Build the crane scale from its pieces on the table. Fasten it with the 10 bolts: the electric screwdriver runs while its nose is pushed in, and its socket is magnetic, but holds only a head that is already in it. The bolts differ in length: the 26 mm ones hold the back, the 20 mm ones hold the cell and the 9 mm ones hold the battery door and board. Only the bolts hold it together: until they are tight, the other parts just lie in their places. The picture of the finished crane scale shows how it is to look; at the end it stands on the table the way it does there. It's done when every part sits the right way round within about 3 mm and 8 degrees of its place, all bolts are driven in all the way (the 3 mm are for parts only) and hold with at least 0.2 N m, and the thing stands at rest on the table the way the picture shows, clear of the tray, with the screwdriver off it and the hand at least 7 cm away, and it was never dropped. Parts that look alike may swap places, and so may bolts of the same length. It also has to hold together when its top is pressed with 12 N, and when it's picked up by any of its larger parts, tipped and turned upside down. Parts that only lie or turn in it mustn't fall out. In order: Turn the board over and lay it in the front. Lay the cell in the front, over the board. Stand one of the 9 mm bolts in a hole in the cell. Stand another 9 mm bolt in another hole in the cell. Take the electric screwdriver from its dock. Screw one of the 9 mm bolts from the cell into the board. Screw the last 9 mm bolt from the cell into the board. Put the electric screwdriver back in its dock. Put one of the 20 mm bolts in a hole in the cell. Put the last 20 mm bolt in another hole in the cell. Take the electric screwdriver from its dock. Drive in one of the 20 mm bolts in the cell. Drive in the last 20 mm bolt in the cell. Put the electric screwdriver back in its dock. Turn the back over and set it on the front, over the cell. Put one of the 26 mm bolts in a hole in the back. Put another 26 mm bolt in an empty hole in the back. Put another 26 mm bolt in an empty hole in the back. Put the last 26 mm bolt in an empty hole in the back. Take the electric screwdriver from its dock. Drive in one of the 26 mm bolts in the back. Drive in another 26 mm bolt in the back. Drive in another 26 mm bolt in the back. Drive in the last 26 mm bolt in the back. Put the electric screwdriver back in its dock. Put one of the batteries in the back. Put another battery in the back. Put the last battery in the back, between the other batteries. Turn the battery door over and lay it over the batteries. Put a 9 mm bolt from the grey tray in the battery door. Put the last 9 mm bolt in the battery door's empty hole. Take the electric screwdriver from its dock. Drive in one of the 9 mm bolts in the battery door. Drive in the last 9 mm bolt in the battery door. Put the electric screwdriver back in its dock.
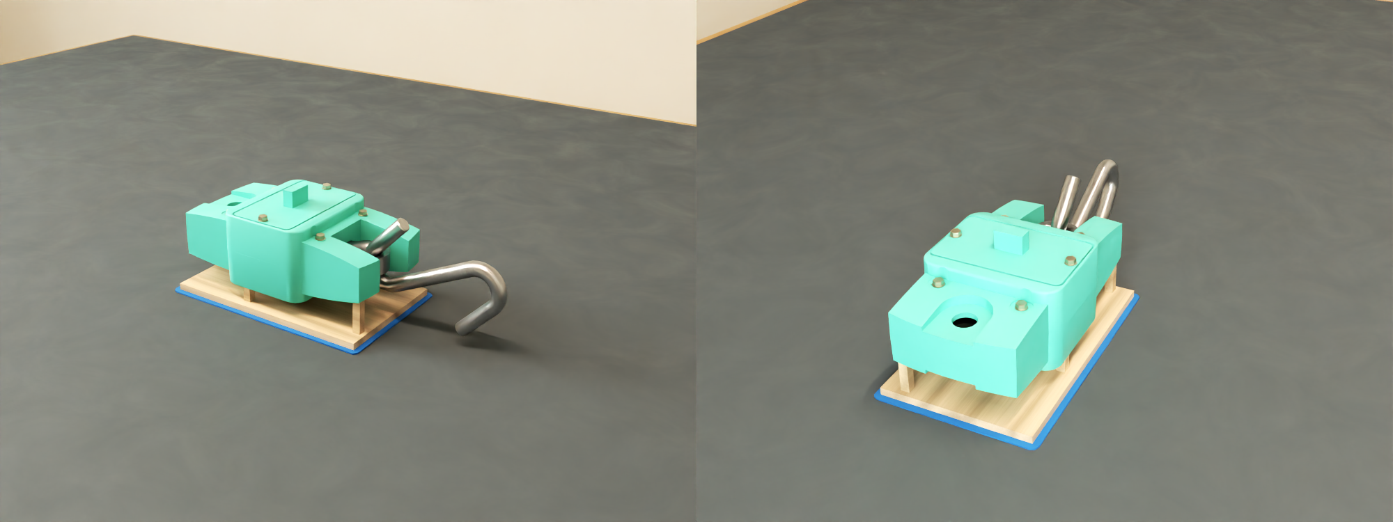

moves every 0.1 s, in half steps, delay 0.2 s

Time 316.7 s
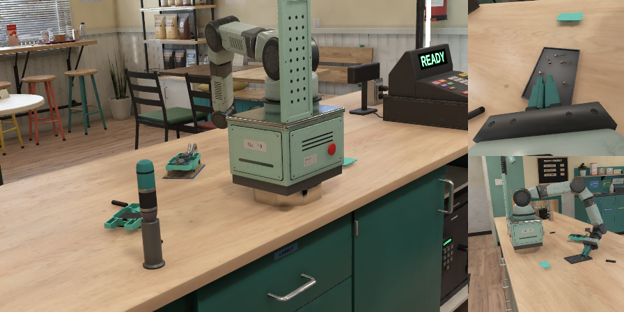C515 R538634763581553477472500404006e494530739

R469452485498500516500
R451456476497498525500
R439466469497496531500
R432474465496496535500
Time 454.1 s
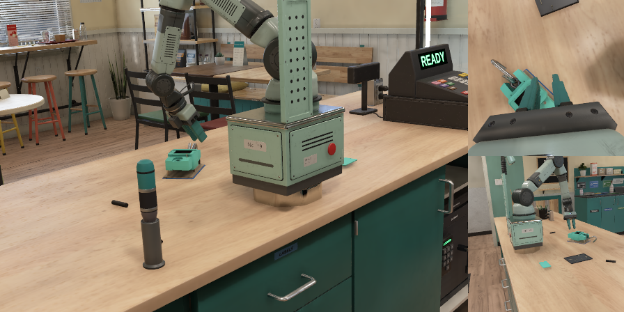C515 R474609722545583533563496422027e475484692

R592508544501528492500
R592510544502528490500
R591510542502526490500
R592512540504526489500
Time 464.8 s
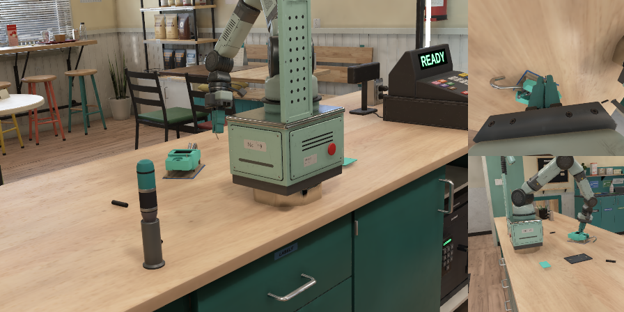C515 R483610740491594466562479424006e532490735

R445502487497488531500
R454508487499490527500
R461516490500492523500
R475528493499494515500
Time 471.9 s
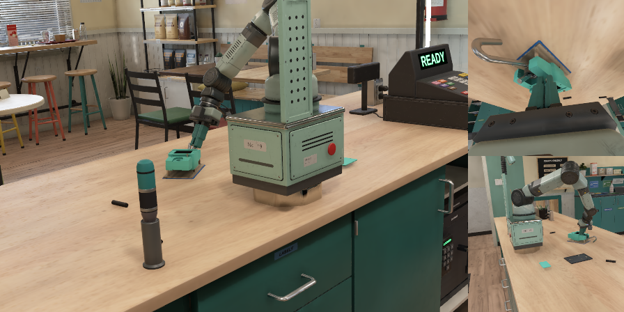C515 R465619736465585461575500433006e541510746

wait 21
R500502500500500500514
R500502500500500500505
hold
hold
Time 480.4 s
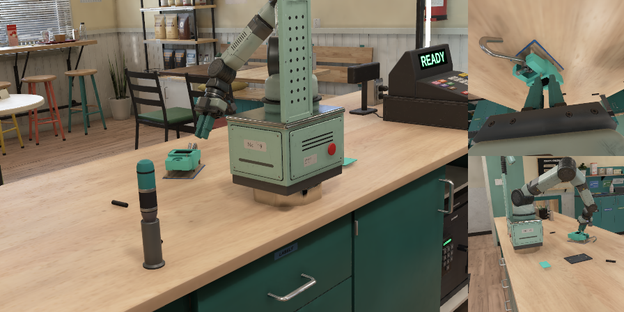C515 R473611737466584458577500437015e547506743

R603506516488482504500
R601510515488484504500
R603514516488484504500
R600516513488484504500
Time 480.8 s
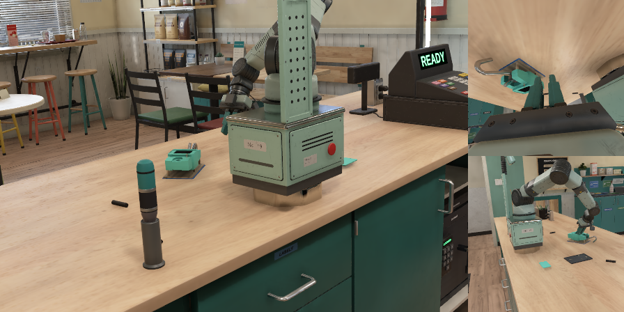C515 R495611741469579448585497447015e564509742

R602518513488484504500
R603520514489484507500
R604522512489486507500
R609526512487486506500
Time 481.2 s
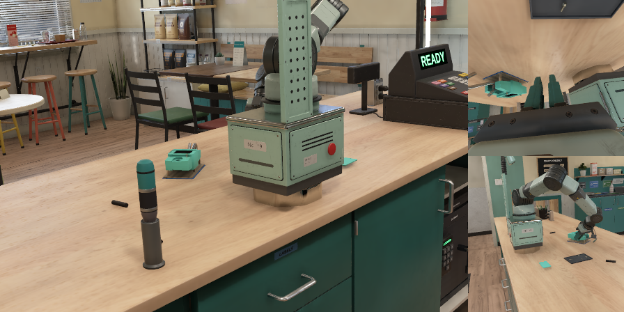C515 R517615745473573438590497457015e576517739

R600528511489486507500
R593530508489486507500
R579532505490488505500
R562534505492492504500
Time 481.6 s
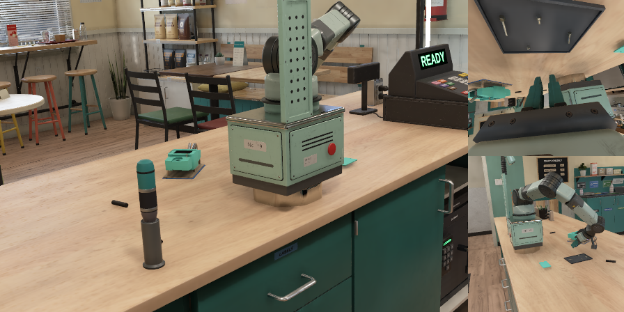C515 R539620747475566429594499466015e585525737

R545536506495494502500
R523536502
R508532501
R504522501
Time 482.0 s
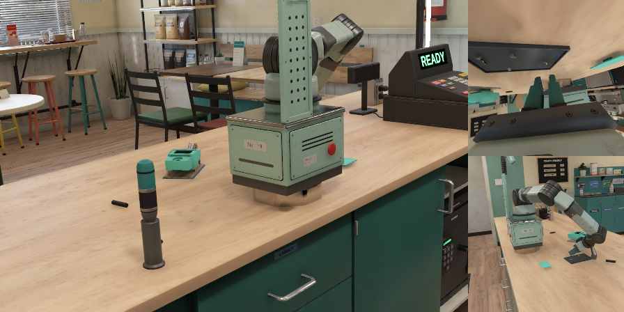C515 R551626748477562425596500471015e587535737

R502510501
hold
hold
hold
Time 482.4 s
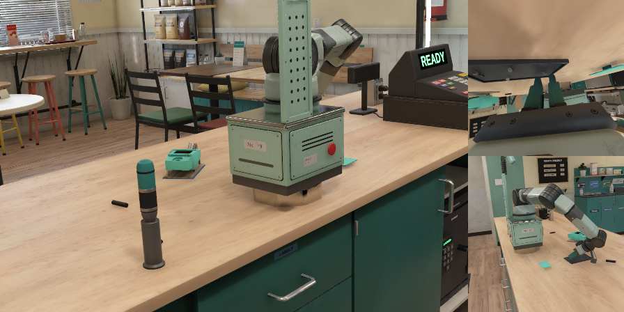C515 R552631748478562424596500472015e587539738

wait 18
R500500500500500500503
hold
hold
R500504500500500500495
R498508499
R499508497
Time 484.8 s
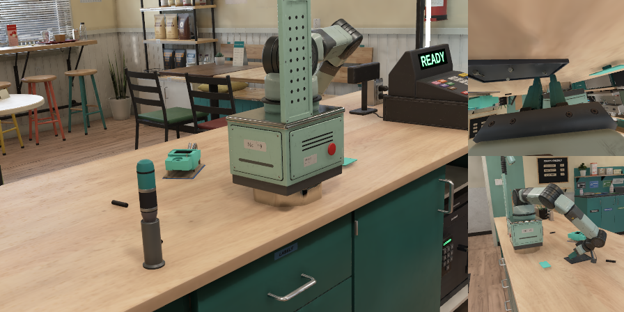C515 R552631748478562424596500472018e587539738

R501508498
R500508500
R500506500
R500506500
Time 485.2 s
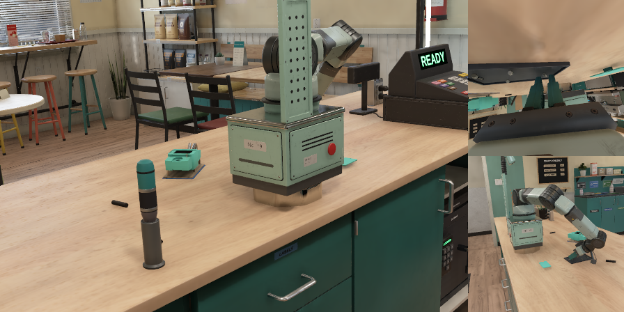C515 R552633748478562424596500472013e587540738

R500506500
R500506500
R500500500
hold
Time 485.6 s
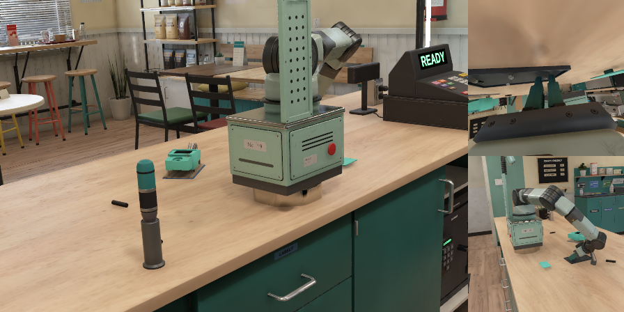C515 R552634748478562424596500472013e586541738

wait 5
R500500500500500500487
hold
hold
hold
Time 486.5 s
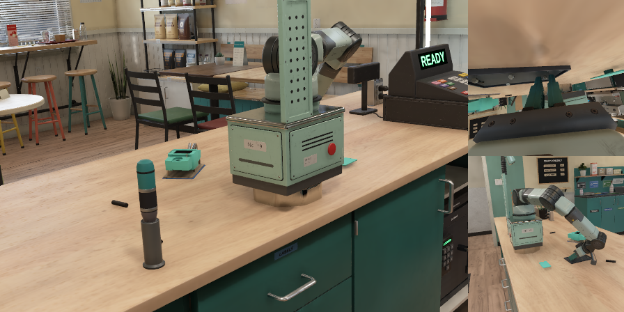C515 R552634748478562424596500472008e586541738

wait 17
R500494500
R500482500
R496466501499502496500
R485452501500506489500
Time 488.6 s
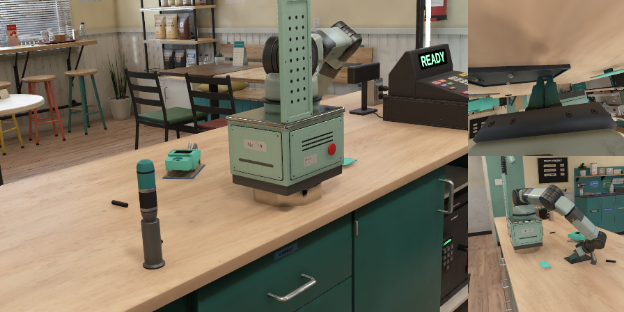C515 R552633748478562424596500472006e586540738

R472448501498512482500
R460454498497518473500
R454466498496520469500
R451474499498520470500
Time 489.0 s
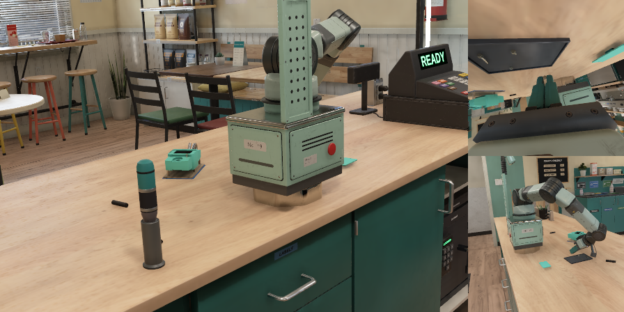C515 R548623748479563425593490466006e585531738

R451478499498522470500
R451482499498522470500
R452484497498522470500
R452484497498522470500
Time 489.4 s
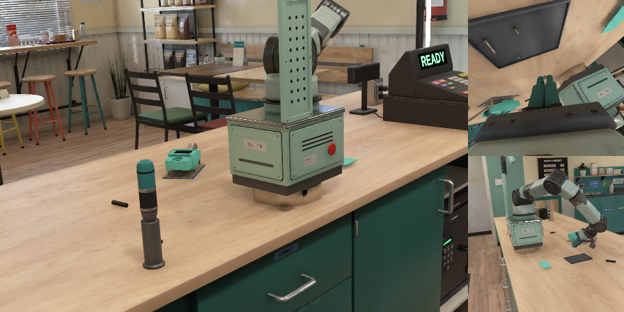C515 R537618748483567427582468452006e577522740

R452484497499522472500
R452486497499522472500
R453486496500522470500
R453488496500522470500
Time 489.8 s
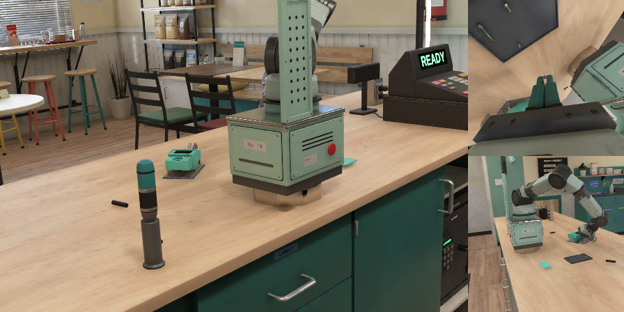C515 R527614747487569429564451440006e568515742

R452488497500524470500
R448488498502524471500
R449490499502524471500
R451492499502524471500
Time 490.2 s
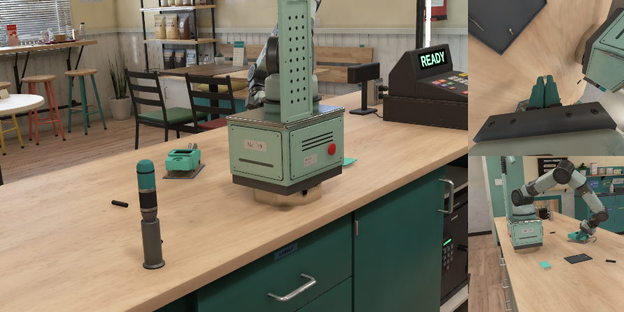C515 R516612746491572431540440431006e557510743

R451490499501524473500
R452490497501524473500
R452492497504524472500
R450494497504524472500
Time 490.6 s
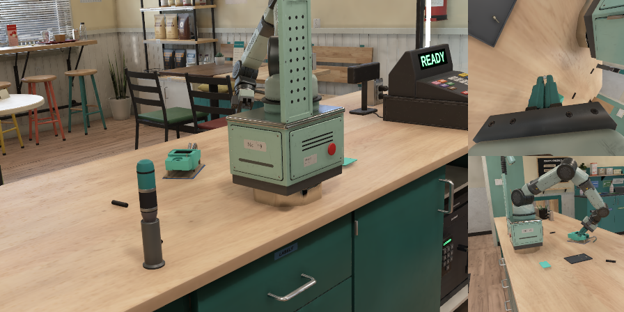C515 R506610746495575434514435425006e545505743

R450494497503524474500
R451492495503526474500
R451492495504526472500
R453494496503524474500
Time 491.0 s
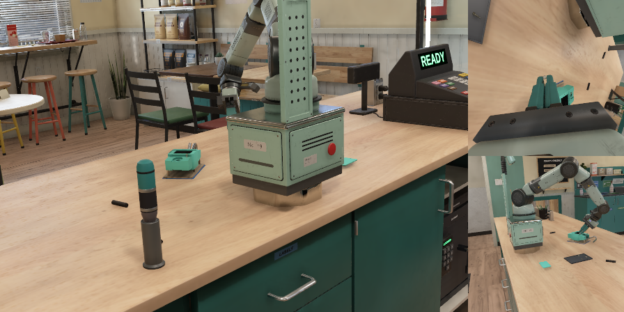C515 R496609745498577436489436424006e533503742

R453494496505526474500
R453496496506526472500
R450496492505526474500
R450496492505526474500
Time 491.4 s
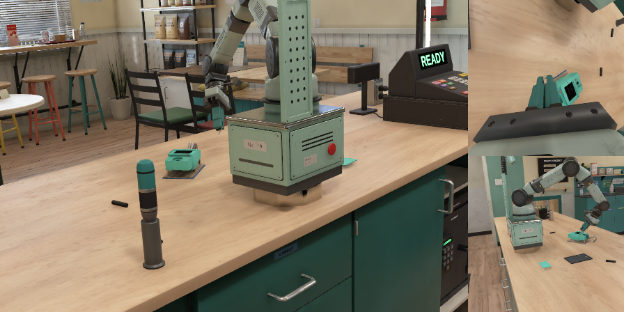C515 R484607744503579439459445427006e522501740

R453494496507526475500
R453494494507526475500
R451496493507526475500
R451500493507526475500
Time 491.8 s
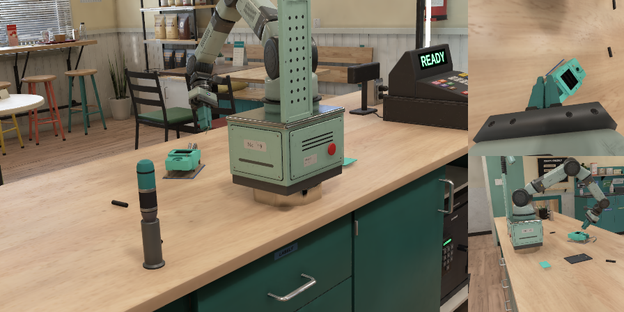C515 R474606743507581441436459436006e511500736

R453502494507526475500
R451502493509526476500
R453506494509526476500
R456510493508526477500
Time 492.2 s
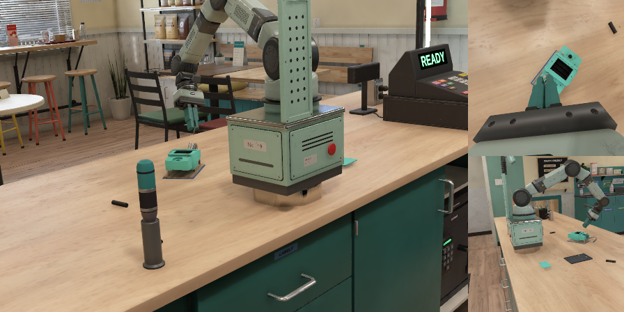C515 R465606741511582444419474447006e500501732

R460516494508524479500
R463520495506520483500
R470528494505516487500
R484534496505510493500
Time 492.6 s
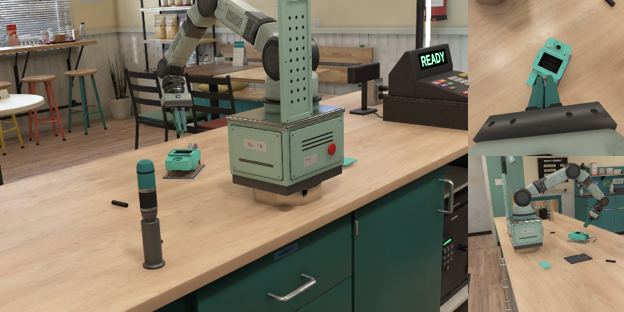C515 R454608740515583447407494464006e491505728

R494534498
R498524499
R500514500500500500500
hold
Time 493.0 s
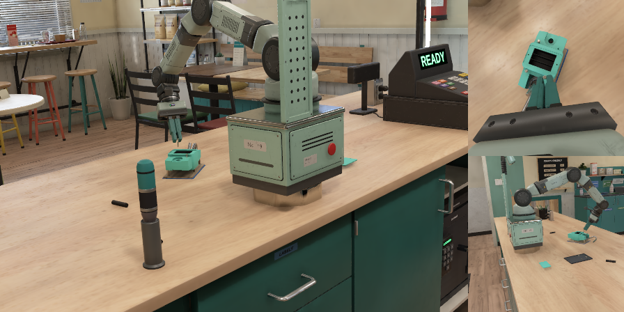C515 R451615739516584447405499469006e486511728

hold
hold
hold
hold
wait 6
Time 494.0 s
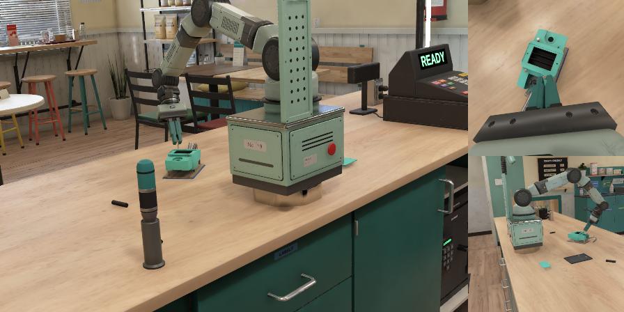C515 R451616739516584447405499469006e485512728

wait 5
R500504500
R500506500
hold
R500504500
R500506500
R500506500
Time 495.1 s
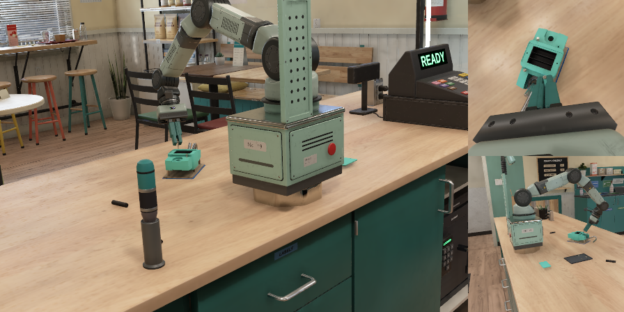C515 R451617739516584447405499469006e485513728

hold
hold
hold
R501502498
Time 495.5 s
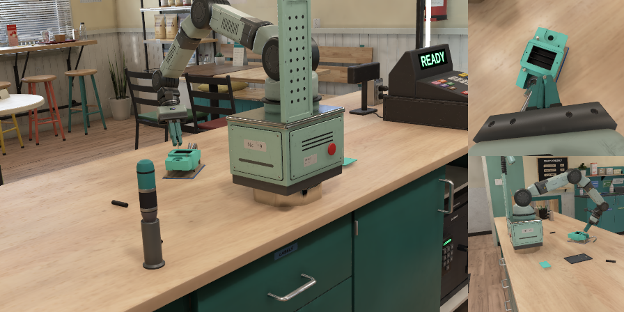C515 R451618739516583447405499469006e485513728

hold
hold
hold
R502504501
